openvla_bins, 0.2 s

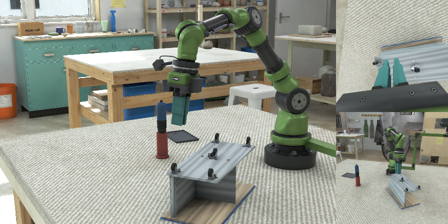R 28 20 1234, -12 98 15, 46 -8 89, 12. Camera 540, -2 -97 -23

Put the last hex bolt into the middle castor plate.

115 112 146 116 179 144 33
